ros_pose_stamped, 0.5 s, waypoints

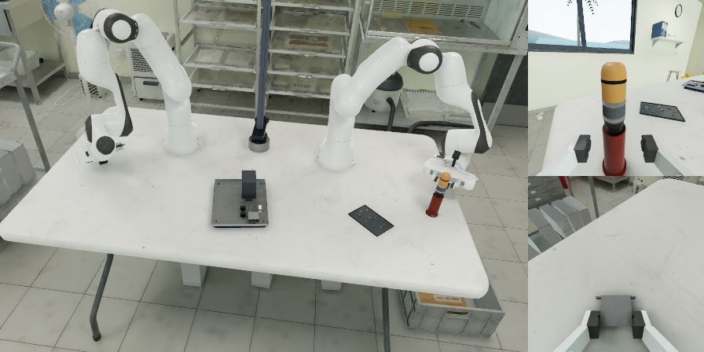R 220 -693 22, -60 -51 -61, -65 76 0, 31. L 300 764 120, 88 -47 5, -47 -88 0, 54. Camera 1648 196 1075, -80 -8 -60, -13 99 4
right_pose: {position: {x: 0.2198, y: -0.6935, z: 0.0218}, orientation: {x: 0.311, y: -0.842, z: 0.152, w: 0.413}}
right_gripper: {position: 0.0315}
left_pose: {position: {x: 0.2998, y: 0.7638, z: 0.1202}, orientation: {x: 0.669, y: -0.168, z: 0.702, w: 0.177}}
left_gripper: {position: 0.0536}

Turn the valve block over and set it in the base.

right_pose: {position: {x: 0.2184, y: -0.6940, z: 0.0217}, orientation: {x: 0.311, y: -0.842, z: 0.152, w: 0.413}}
right_gripper: {position: 0.0275}
left_pose: {position: {x: 0.3007, y: 0.7631, z: 0.1202}, orientation: {x: 0.669, y: -0.168, z: 0.702, w: 0.177}}
